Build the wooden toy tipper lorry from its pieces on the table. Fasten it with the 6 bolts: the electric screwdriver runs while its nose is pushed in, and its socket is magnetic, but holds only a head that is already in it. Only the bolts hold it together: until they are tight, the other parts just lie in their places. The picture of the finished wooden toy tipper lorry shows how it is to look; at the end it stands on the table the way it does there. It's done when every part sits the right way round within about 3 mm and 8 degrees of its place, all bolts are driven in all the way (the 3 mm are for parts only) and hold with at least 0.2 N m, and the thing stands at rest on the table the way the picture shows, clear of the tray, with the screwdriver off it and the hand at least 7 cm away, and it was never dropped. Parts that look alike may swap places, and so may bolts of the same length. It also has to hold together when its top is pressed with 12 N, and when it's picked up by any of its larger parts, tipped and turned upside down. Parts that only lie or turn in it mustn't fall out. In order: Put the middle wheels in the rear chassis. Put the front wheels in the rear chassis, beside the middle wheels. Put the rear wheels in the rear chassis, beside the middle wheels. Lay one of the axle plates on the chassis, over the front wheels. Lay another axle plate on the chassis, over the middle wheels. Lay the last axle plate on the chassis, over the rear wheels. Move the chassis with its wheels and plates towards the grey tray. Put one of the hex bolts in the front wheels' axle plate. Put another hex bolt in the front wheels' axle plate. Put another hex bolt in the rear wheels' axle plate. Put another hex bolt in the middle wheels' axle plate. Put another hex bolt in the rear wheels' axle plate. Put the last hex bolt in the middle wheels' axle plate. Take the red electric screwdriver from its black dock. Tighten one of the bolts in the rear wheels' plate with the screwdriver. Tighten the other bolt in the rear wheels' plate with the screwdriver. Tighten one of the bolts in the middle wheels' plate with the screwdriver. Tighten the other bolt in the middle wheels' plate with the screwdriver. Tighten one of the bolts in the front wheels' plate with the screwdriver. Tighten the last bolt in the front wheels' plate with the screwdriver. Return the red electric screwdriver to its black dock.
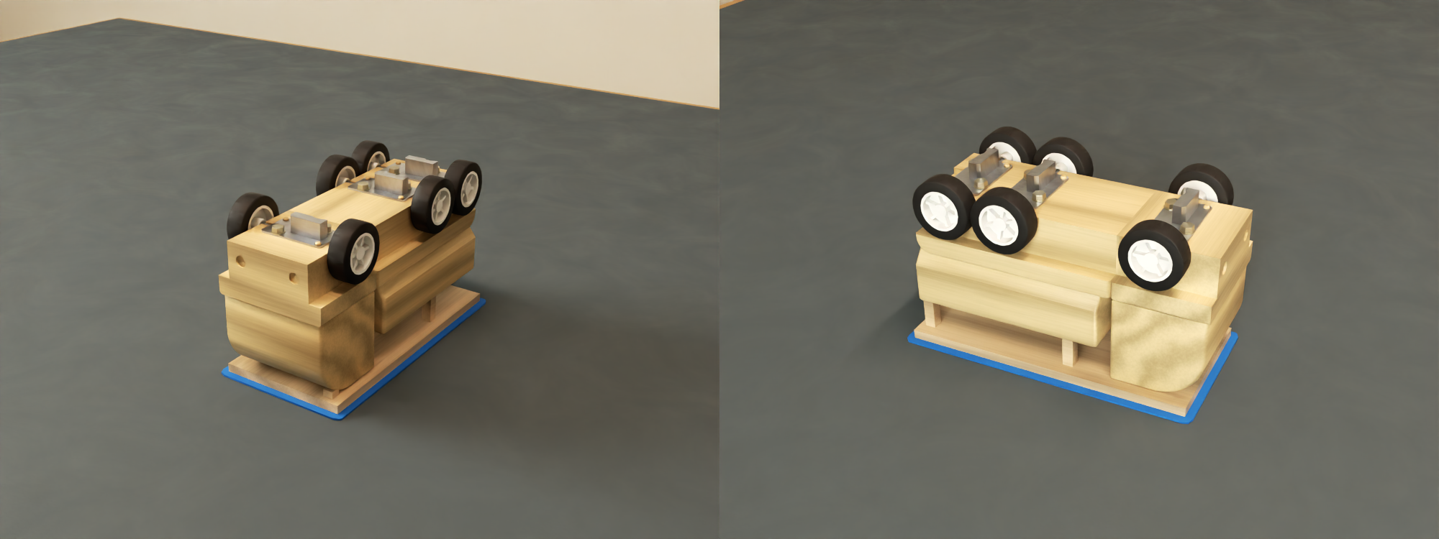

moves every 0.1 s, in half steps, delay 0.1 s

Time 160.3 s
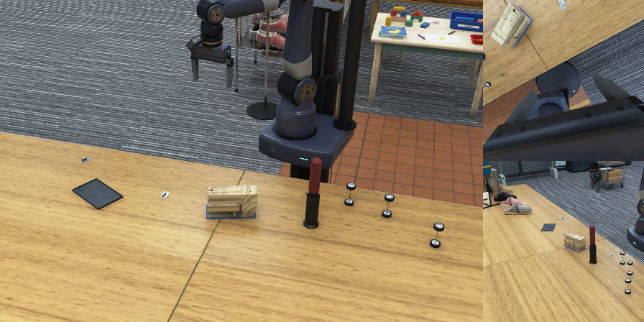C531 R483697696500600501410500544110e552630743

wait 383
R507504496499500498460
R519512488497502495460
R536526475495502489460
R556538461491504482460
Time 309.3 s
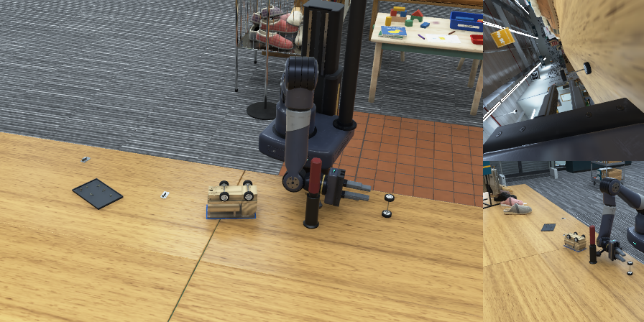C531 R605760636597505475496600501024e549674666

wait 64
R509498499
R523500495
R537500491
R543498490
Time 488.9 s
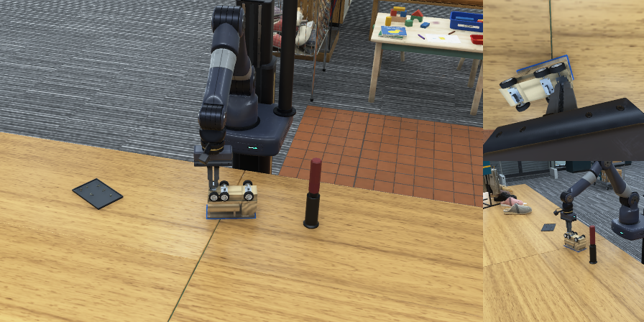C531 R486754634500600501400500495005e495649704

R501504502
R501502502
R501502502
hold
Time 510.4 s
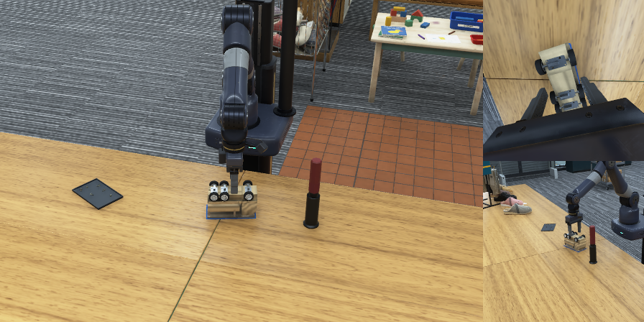C531 R501753634500600501506501400066e502649705

R503530501498500501503
R501526502498500501496
R499518503
R499508503
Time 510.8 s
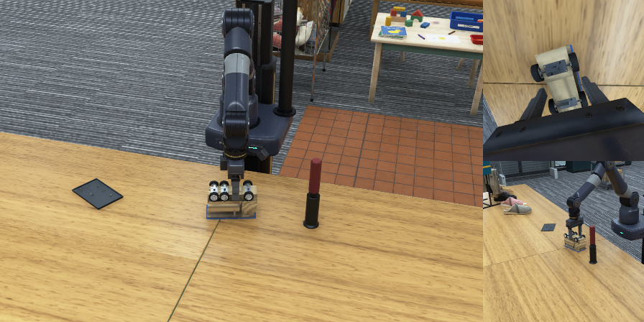C531 R502760634499600501506501400067e502651702

hold
R499498503500500500460
R498498501500500500460
R498498501499500498460
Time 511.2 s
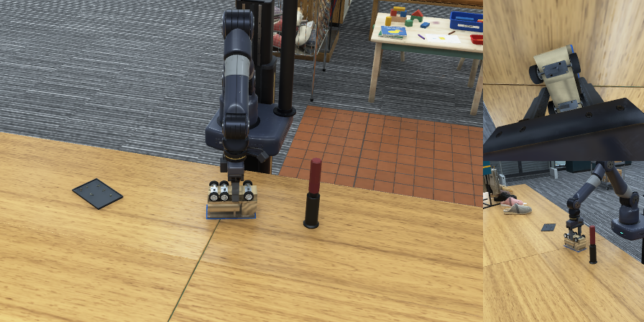C531 R502761634499600501506501400059e502651701

R500498500499500498460
R500498500500500500490
R500498500500500500490
R500498500500500500490
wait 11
R500496500
R500488500
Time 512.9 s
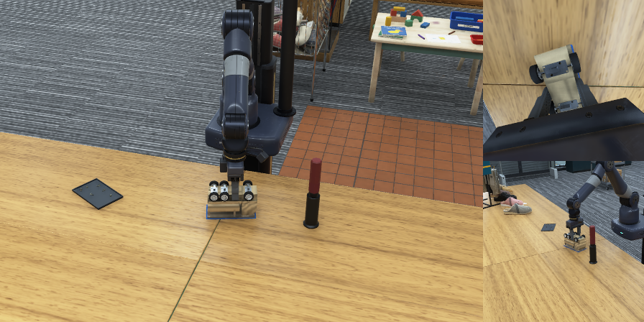C531 R502761634500600501505501400048e502651701

R494478500500502500500
R484466502500504500500
R460468508500510500500
R432480513498516501500
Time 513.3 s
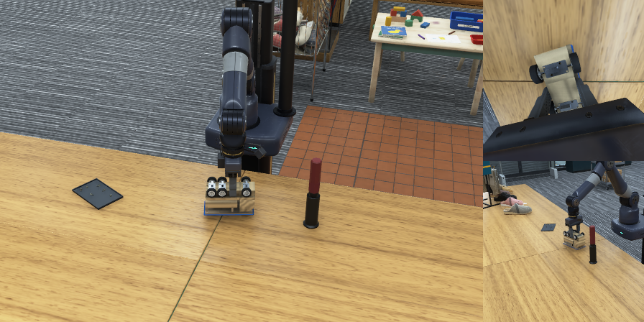C531 R500757634500600501504501400048e501650703

R415490517500520500500
R406494518500522500500
R409494519500522500500
R413492524501520502500
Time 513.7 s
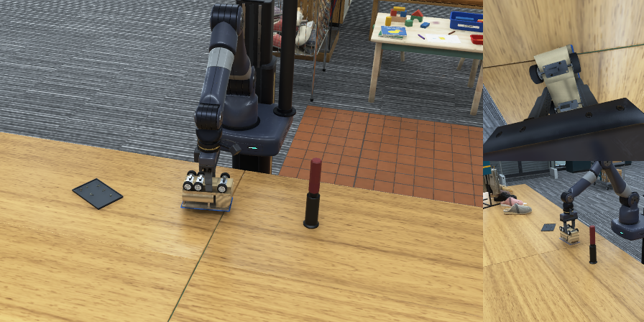C531 R480755637500600501487501401048e494648706

R427498521501518502500
R441512514500514500500
R462520506500508500500
R481520501
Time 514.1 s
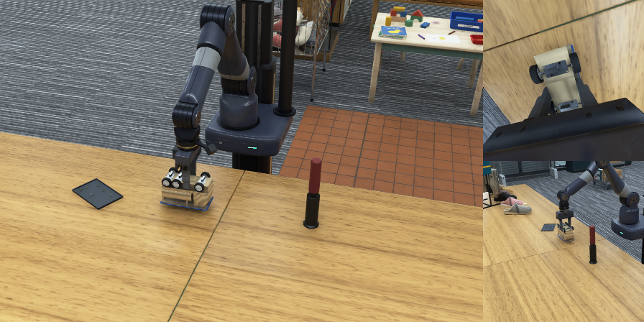C531 R466757641501600501475501403048e486649707

R496514500
R500512500
R501508502
hold
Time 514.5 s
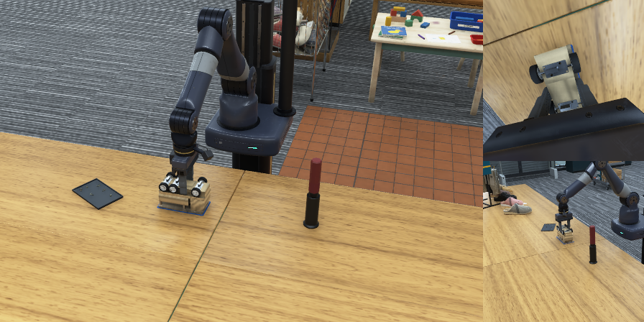C531 R464761640500600501475501403048e485651705

hold
hold
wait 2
R501500502500500500516
hold
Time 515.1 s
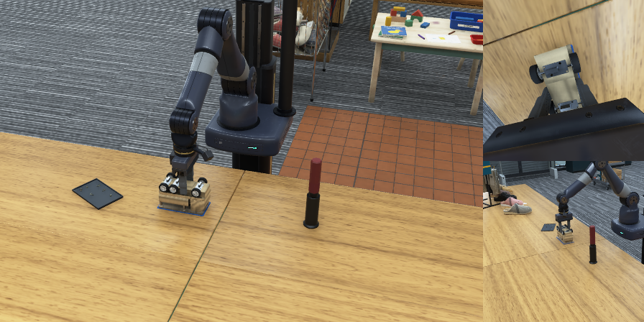C531 R464761640500600501475501403048e484651704

hold
R499498503
hold
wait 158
R500490500
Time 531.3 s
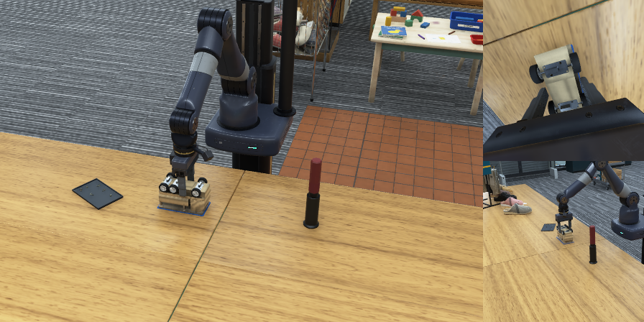C531 R464761640500600501475501403064e484651704

R500476500
R490456502500502500500
R476436505
R450440510500504500500
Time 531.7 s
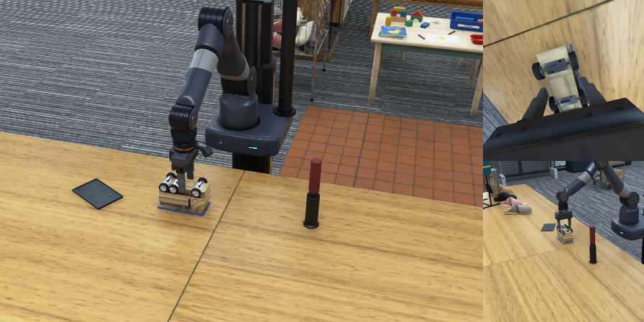C531 R464756640500600501474501403064e485649706

R422466519500506500500
R403494520500508500500
R397510515500508500500
R399516515500508500500
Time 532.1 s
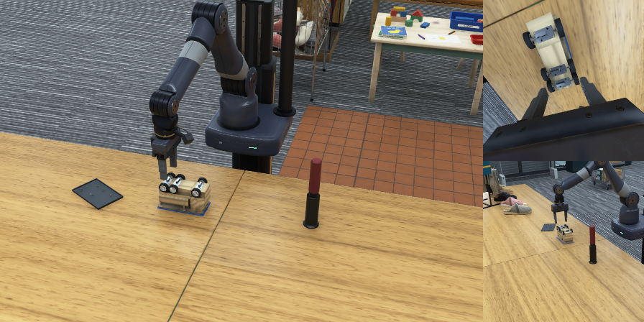C531 R448748643500600501470501405064e479648710

R396518513501508502500
R399516515499508503500
R402516518498508501500
R398518519500510500500
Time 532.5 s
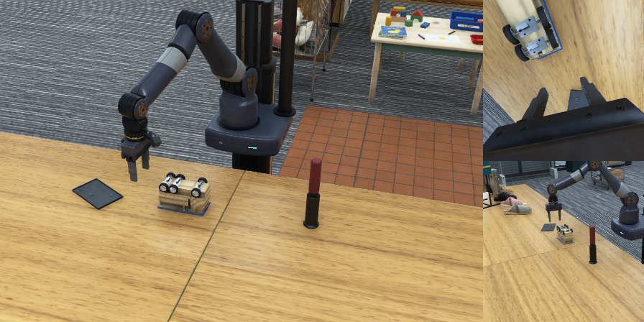C531 R425752646500600501465501406064e467654708

R397520517501508502500
R401526516501508502500
R413530513498506501500
R437534513498504501460
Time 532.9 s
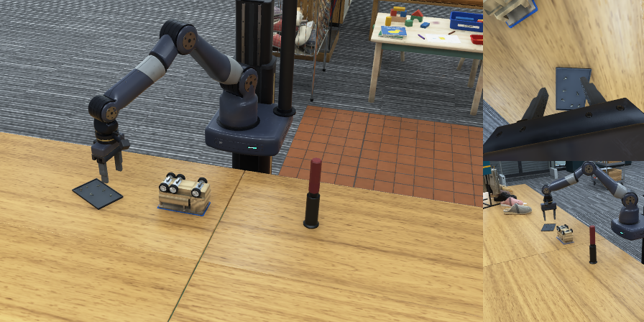C531 R403757650500600501459501409064e454664707

R467534510501502502460
R491526504501502502460
R501512502498500501460
hold
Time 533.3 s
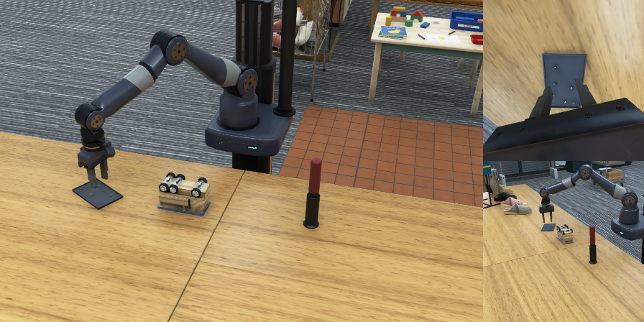C531 R394764651500600501457501410041e448671706

R501498502500500500500
hold
hold
hold
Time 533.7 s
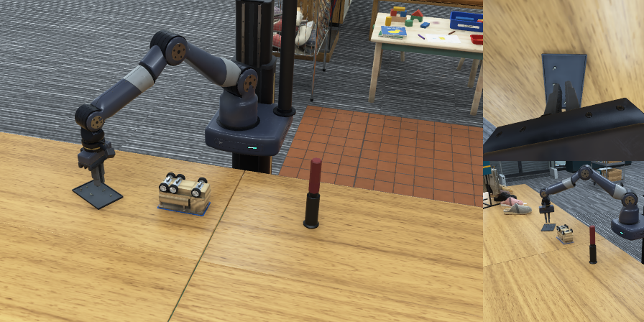C531 R394765651501600501457501410009e448671706

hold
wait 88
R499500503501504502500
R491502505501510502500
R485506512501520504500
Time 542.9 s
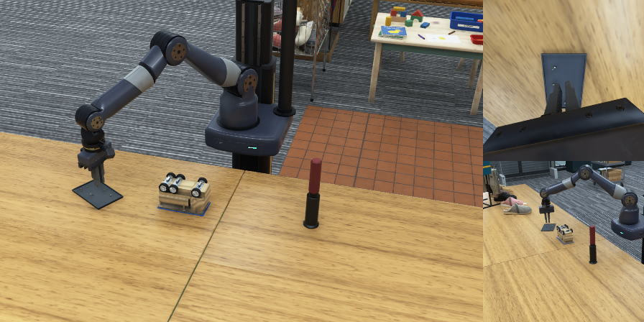C531 R394765651500600501455501411009e448671706

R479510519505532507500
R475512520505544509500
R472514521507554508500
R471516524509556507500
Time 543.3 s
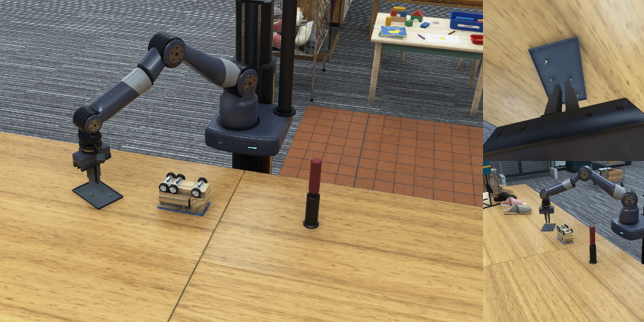C531 R389767655496600505432501427009e447673706

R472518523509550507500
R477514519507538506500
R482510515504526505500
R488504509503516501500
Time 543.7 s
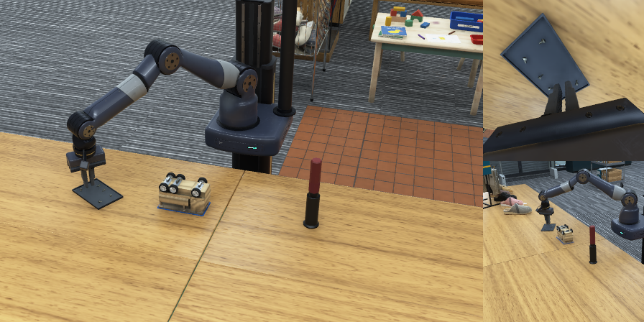C531 R383771659494599513411501454009e443678705

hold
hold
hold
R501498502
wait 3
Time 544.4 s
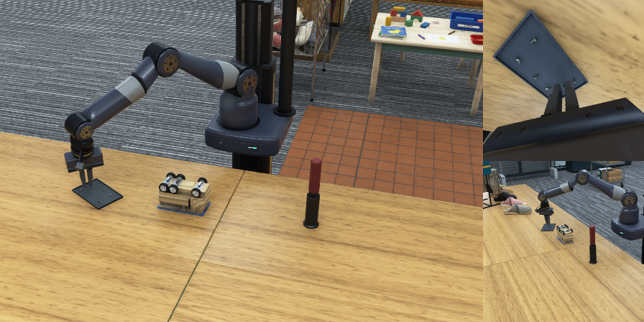C531 R382772660495599514409501459009e442680705

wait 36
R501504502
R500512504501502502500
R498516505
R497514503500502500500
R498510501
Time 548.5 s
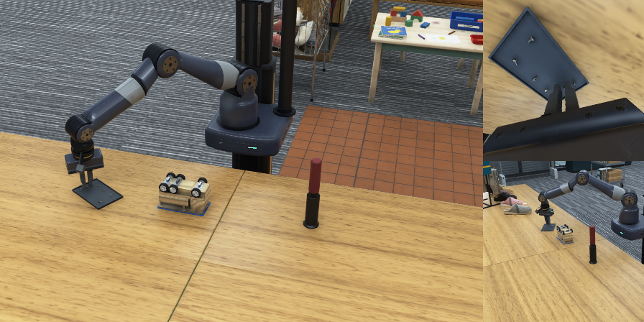C531 R381774660494599515409500459009e442681704

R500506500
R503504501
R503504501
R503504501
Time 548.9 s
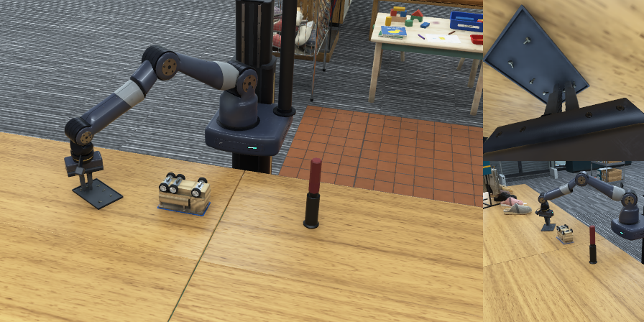C531 R381776660494599514408501460009e441683704

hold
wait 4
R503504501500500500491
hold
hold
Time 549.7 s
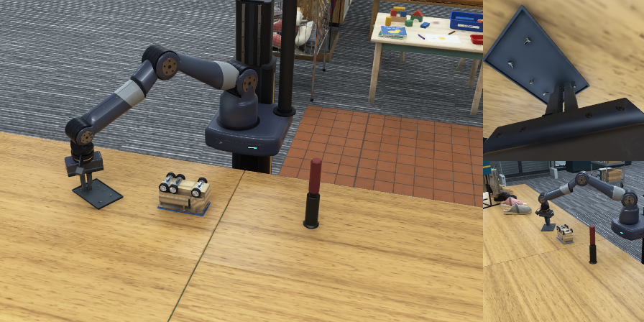C531 R381776660494599514408500460006e441683704

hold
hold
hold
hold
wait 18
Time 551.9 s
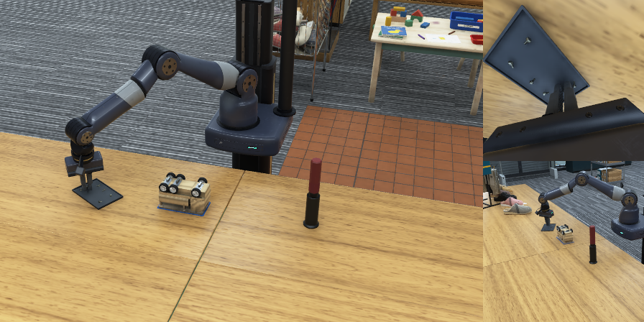C531 R381776660494599514408500460006e441683704

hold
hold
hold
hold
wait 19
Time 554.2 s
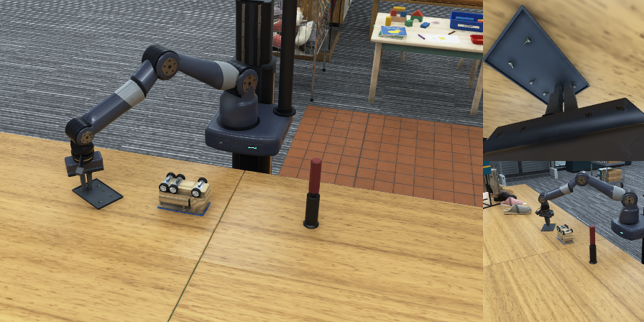C531 R381776660494599514408500460006e441683704

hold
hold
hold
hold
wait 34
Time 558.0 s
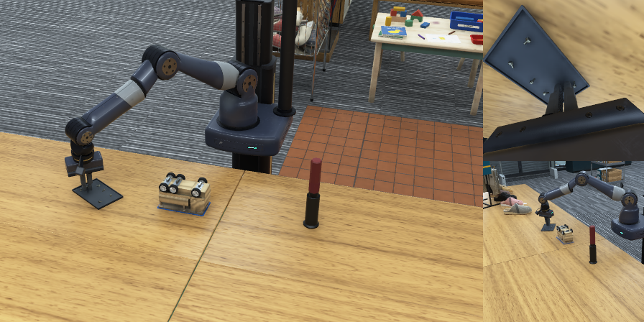C531 R381776660494599514408500460006e441683704

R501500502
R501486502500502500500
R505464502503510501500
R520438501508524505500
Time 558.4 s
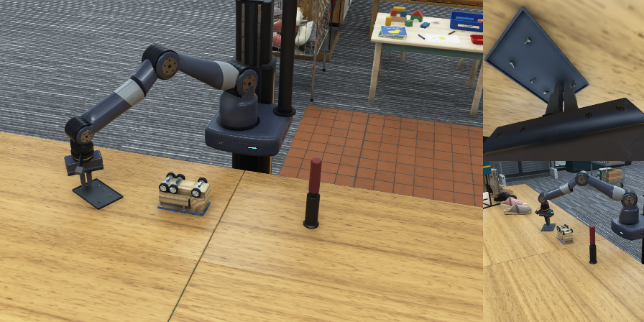C531 R381774660494599515408500462006e441682704

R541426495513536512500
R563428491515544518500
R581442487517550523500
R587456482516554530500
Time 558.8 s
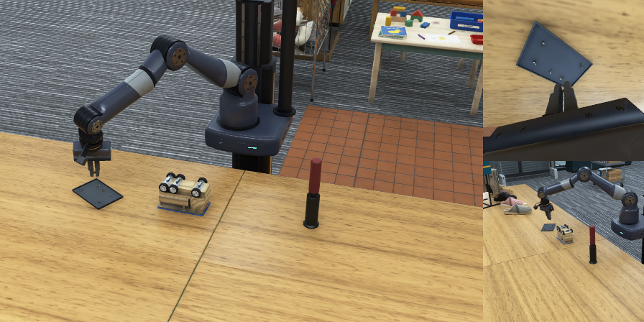C531 R391759659489596526401492489006e449674703

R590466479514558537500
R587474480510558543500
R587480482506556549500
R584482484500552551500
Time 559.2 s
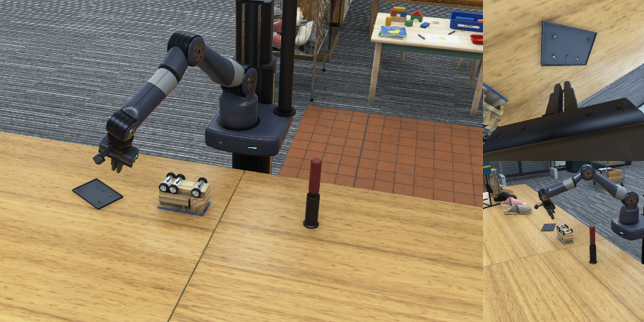C531 R411753654475587542412462528006e463668697

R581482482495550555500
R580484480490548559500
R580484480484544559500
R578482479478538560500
